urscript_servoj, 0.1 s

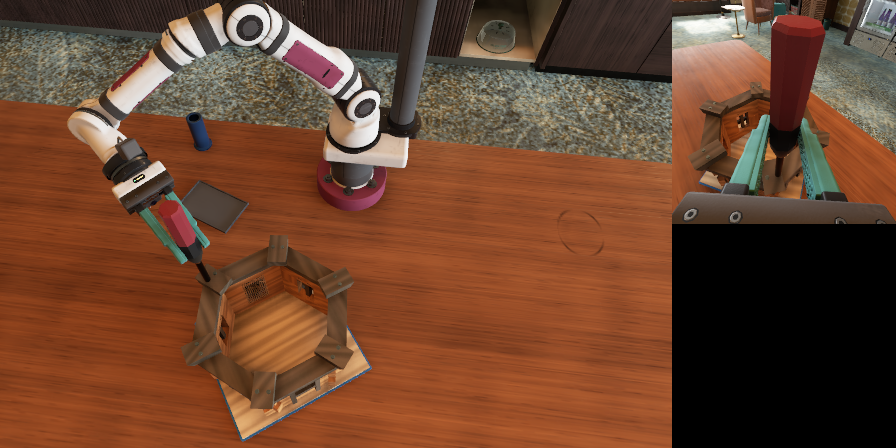R joints 58 35 84 23 112 20, 387 -216 307, 59 69 -42, 76 -65 0, 30. Camera 707 46 936, -53 -6 -85, -12 99 0
servoj([1.0054, 0.6100, 1.4704, 0.4093, 1.9578, 0.3458])
rq_move(161)

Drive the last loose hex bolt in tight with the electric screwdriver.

servoj([1.0041, 0.6115, 1.4728, 0.4093, 1.9500, 0.3458])
rq_move(254)
